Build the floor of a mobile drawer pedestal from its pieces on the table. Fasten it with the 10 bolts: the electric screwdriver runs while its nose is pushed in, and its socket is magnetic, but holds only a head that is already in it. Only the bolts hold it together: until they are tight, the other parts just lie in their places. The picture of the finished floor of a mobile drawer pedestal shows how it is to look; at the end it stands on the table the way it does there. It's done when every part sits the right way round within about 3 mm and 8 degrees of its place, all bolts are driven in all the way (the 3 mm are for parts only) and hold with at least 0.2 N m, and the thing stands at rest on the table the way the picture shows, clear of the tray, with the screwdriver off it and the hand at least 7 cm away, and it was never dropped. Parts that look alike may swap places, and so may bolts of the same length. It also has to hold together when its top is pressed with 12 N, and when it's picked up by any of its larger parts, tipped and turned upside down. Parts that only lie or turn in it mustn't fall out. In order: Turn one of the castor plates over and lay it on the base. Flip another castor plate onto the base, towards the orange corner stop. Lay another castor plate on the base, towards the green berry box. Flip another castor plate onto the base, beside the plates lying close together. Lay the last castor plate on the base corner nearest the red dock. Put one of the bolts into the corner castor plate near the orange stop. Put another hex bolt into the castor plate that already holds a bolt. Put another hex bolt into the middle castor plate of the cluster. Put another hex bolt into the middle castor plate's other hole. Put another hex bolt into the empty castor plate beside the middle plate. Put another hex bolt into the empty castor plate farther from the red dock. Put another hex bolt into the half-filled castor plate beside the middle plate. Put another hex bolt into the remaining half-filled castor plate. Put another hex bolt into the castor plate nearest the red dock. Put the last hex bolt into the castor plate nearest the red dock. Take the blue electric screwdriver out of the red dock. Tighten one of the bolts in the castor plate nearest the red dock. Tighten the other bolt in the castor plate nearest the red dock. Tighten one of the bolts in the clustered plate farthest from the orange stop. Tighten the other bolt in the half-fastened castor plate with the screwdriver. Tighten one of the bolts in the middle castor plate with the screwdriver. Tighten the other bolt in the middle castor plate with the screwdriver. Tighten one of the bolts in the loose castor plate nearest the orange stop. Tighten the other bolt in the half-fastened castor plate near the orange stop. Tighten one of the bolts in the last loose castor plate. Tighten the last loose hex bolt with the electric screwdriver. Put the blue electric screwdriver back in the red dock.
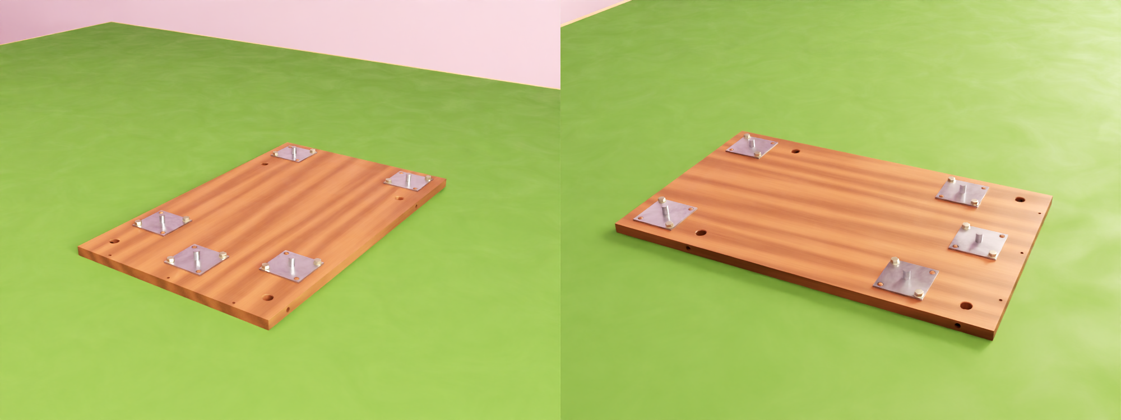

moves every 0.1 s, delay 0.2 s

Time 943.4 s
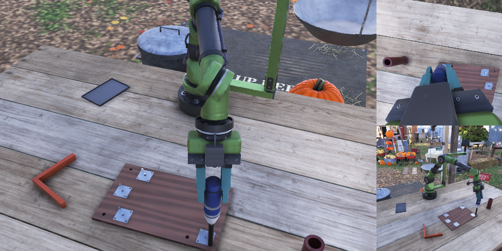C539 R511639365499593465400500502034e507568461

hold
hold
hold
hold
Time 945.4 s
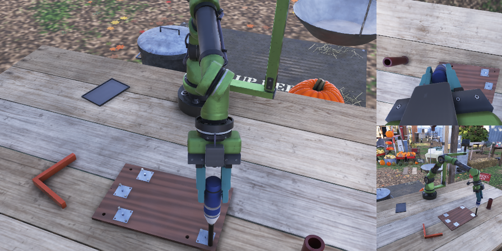C539 R511639365499593464400500502034e507568461

hold
hold
hold
hold
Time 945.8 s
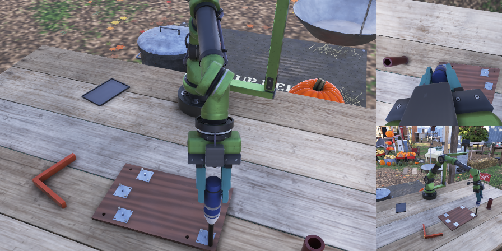C539 R511639365499593464400500502034e507568461

hold
hold
hold
hold
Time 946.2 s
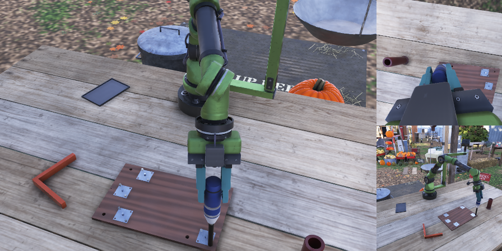C539 R511639365499593464400500502034e507568461

hold
hold
hold
hold
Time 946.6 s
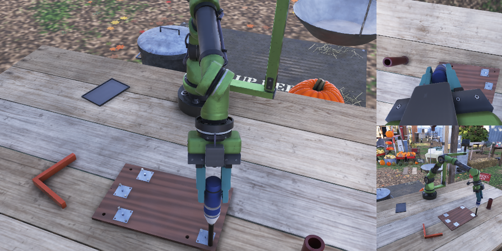C539 R511639365499593464400500502034e507568461

hold
hold
hold
hold
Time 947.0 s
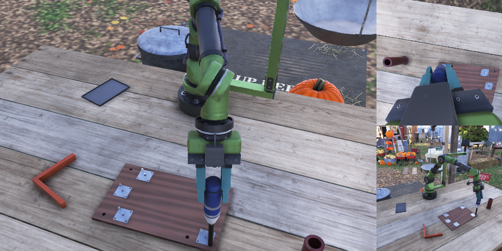C539 R511639365499593464400500502034e507568461

hold
hold
hold
hold
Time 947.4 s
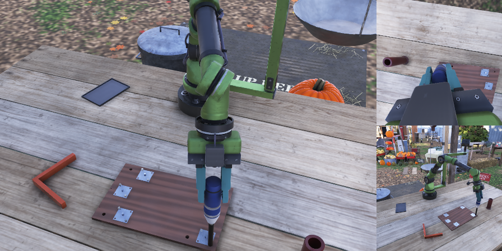C539 R511639365499593464400500502034e507568461

R495503500500500497500
R488500500500500492500
R481501500500500487500
R476504500499500484500
